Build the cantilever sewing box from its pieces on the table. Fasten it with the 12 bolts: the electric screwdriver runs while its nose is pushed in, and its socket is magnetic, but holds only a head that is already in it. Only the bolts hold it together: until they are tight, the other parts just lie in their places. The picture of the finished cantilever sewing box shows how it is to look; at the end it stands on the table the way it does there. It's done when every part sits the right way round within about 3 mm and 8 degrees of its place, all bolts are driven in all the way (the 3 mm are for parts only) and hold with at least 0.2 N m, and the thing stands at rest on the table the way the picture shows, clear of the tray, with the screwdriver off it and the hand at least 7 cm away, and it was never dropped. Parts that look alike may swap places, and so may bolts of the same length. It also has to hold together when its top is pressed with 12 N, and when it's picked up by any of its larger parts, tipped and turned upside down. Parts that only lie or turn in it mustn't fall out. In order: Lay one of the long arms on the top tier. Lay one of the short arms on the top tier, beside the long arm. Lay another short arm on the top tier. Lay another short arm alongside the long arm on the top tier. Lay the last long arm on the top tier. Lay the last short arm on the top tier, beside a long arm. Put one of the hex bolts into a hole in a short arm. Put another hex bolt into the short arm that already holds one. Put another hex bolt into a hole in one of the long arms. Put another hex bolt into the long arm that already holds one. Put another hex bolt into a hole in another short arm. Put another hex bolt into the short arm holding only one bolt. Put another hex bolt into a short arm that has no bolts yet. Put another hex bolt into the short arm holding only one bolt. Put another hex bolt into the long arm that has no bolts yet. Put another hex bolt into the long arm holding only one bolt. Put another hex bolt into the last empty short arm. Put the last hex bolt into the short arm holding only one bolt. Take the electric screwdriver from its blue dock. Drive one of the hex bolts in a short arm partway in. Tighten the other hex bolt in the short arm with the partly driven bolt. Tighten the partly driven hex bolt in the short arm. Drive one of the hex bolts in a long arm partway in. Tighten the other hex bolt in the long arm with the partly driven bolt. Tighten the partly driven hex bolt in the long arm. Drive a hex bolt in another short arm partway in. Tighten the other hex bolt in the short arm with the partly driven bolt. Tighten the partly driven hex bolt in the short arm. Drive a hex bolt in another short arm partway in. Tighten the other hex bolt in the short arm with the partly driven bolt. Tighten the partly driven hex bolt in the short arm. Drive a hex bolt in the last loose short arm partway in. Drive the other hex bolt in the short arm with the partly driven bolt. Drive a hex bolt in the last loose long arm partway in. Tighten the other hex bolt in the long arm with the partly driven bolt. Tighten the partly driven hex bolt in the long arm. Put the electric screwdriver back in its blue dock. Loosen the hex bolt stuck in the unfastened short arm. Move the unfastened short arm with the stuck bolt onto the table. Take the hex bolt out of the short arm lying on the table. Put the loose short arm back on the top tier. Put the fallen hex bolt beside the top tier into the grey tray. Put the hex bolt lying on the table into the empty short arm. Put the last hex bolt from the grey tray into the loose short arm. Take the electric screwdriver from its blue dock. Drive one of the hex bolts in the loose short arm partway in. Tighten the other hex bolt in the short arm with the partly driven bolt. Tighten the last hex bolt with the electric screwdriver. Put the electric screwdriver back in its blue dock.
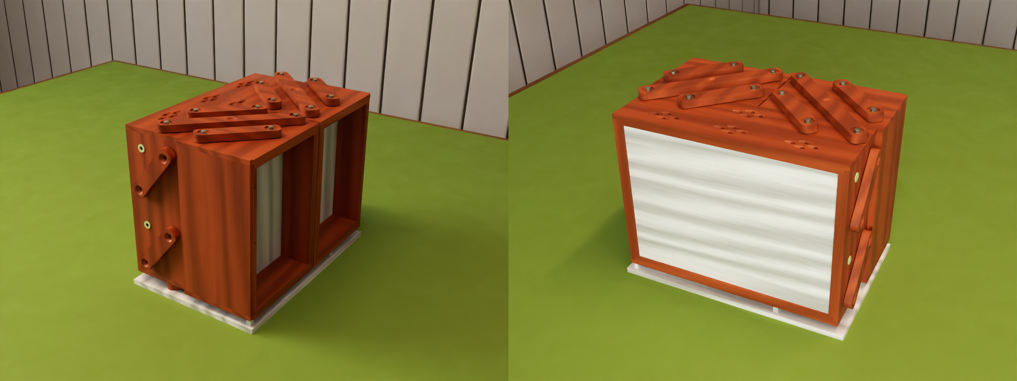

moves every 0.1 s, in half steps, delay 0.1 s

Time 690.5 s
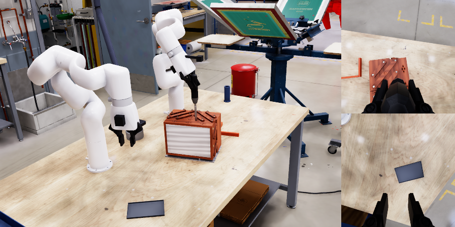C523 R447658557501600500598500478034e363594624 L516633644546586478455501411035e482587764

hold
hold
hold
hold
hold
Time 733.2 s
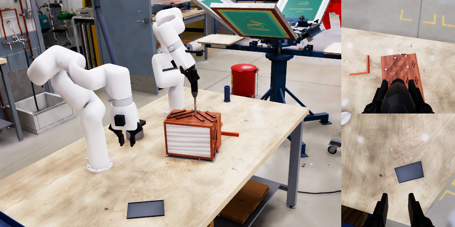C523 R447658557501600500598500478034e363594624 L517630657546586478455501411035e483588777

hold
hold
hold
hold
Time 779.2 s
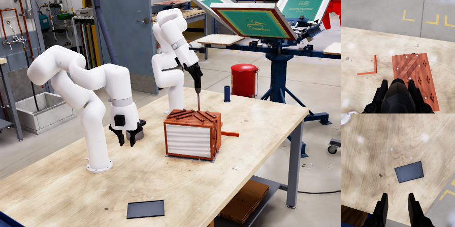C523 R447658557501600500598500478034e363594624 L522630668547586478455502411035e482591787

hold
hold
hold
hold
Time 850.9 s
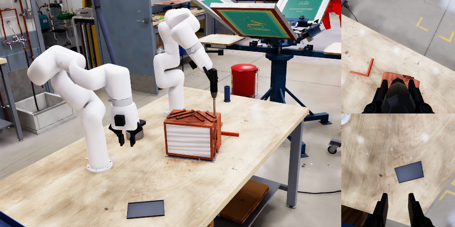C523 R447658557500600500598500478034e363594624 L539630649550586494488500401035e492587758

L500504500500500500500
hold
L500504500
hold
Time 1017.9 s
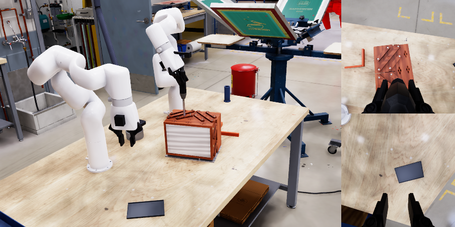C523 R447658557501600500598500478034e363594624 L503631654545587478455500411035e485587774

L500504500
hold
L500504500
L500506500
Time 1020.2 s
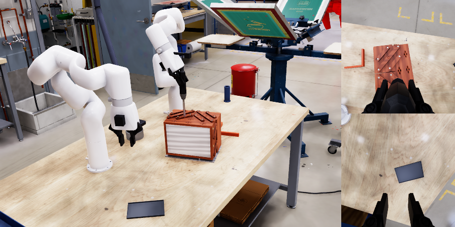C523 R447658557501600500598500478034e363594624 L503631654545586478455501411035e485587774

hold
hold
hold
hold
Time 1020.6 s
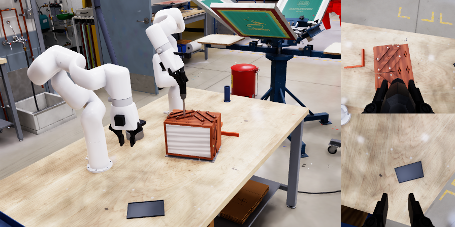C523 R447658557501600500598500478034e363594624 L503631654545586478455501411035e485587774

hold
hold
hold
hold
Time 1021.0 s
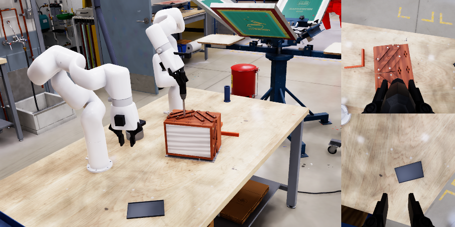C523 R447658557501600500598500478034e363594624 L503631654545586478455501411035e485587774

hold
hold
hold
hold
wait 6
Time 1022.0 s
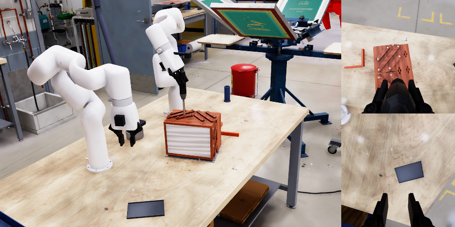C523 R447658557501600500598500478034e363594624 L503631654545586478455501411035e485587774

hold
hold
hold
hold
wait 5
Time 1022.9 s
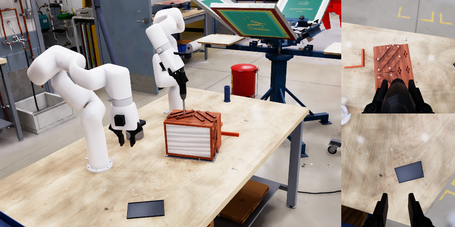C523 R447658557501600500598500478034e363594624 L503631654545587478455501411035e485587774

hold
hold
hold
hold
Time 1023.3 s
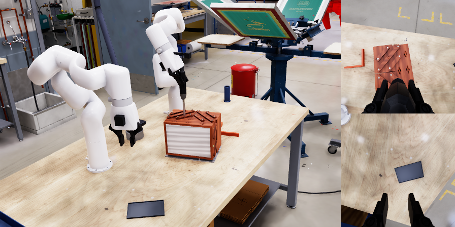C523 R447658557501600500598500478034e363594624 L503631654545587478455501411035e485587774

hold
hold
hold
hold
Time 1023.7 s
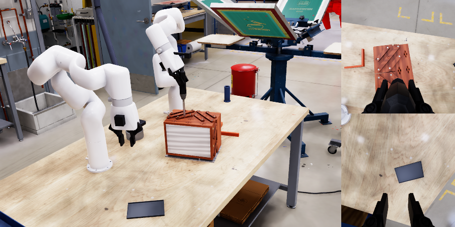C523 R447658557501600500598500478034e363594624 L503631654545587478455501411035e485587774

hold
hold
hold
hold
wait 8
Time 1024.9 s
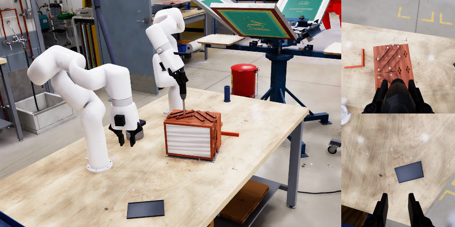C523 R447658557501600500598500478034e363594624 L503631654545587478455501411035e485587774

hold
hold
hold
hold
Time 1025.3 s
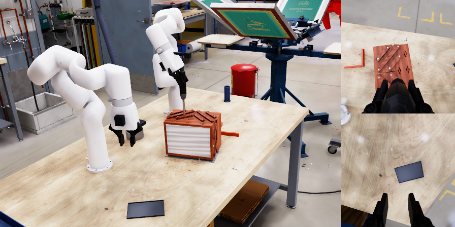C523 R447658557501600500598500478034e363594624 L503631654545587478455501411035e485587774

hold
hold
hold
hold
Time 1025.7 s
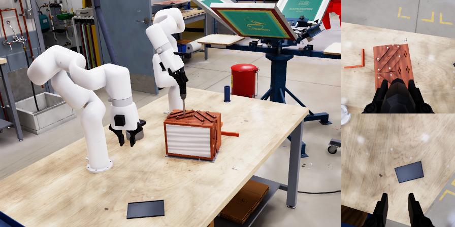C523 R447658557501600500598500478034e363594624 L503631654545587478455501411035e485587774

L502498500
L502492500
L502482500
L500472500
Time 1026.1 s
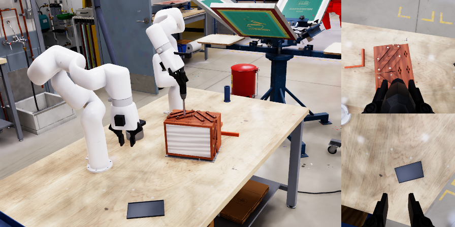C523 R447658557501600500598500478034e363594624 L503631654545587478455501411035e485587774

L498466498
L500468498
L500472498
L500474500
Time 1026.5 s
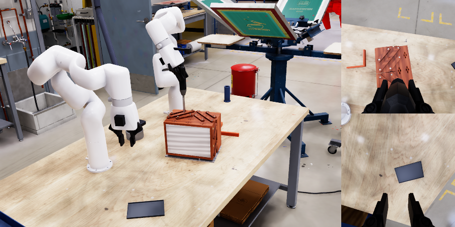C523 R447658557500600500598500478034e363594624 L503625654545587478455501411035e485587773

L502478504
L509474509500498500500
L529476527500492500500
L551480551500486500500
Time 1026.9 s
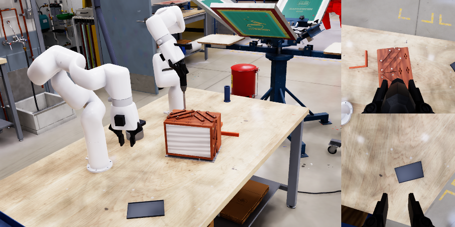C523 R447658557501600500598500478034e363594624 L505621655545587478455501410035e485587773

L571490572500480500500
L580496581500478500500
L580500583500478500500
L582502583500476500500
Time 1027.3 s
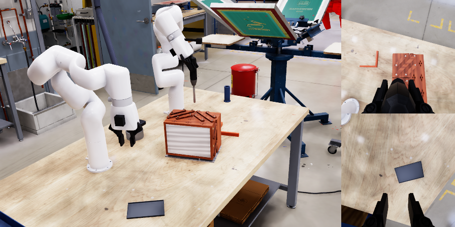C523 R446658557501600500598500478034e363594624 L519619669547587484468500405035e483589782

L582502583500476500500
L582504583500478500500
L578502581500478500500
L578502581500478500500
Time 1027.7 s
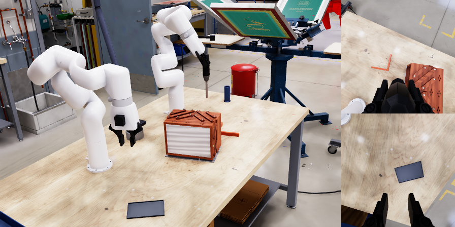C523 R447658557501600500598500478034e363594624 L536620686549587492483500401035e480592791

L580504581500476500500
L578504577500478500500
L569502568502480500500
L553500553502486498500
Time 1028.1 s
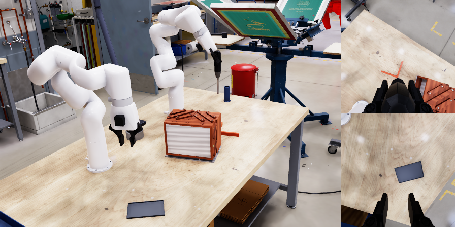C523 R447658557501600500598500478034e363594624 L552621702549587500499500400035e477595796

L533500533500492498500
L513500515500496500500
hold
hold
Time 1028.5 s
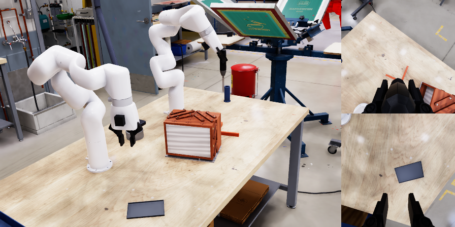C523 R447658557501600500598500478034e363594624 L558622708550587503505500400035e476596797

hold
hold
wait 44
R505500506500502500500
R514502523500506500500e494504499
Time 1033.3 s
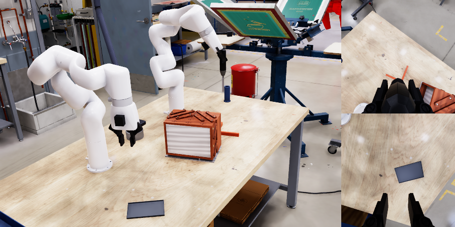C523 R447658557501600500597500478034e363594624 L558622708550587503505501400035e476596796

R526502546500512500492
R539502569500518500500
R548502582500522500500
R551504590500524500500
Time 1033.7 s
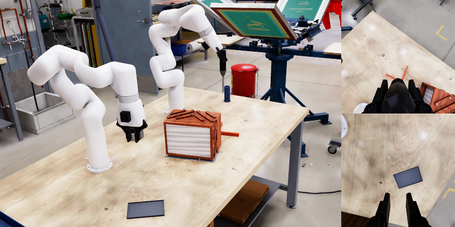C523 R453659567500600500595500468026e362595624 L558622708550587503505501400035e476596796

R555504593500526500500
R553502591502526500500
R553502591502524500500
R553502591500524498500
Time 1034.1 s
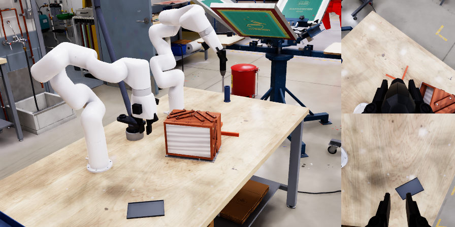C523 R463659586500600500587500451026e364593626 L558622708550587503505501400035e476596796

R553504591500524500500
R555504591502526500500
R555504593502526498500
R555504589500524498500
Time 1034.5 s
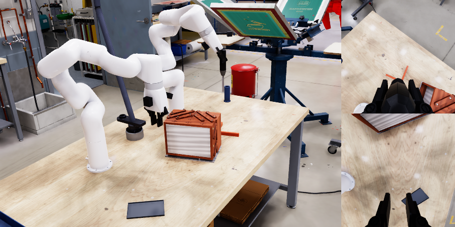C523 R474660605500600500577500436026e369591628 L558622708550587503505501400035e476596796

R555504591500524498500
R553506589502524500500
R555506593502526500500
R555508591500526500500
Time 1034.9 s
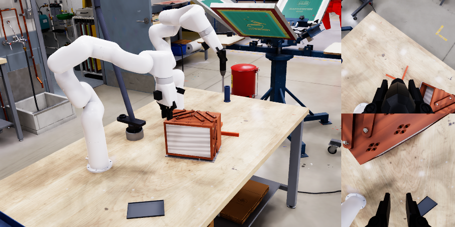C523 R485661623500600500565500424026e378589629 L558622708550587503505501400035e476596796

R553508589500524498500
R553512591500524498500
R553514587500524498500
R548518582502524500500
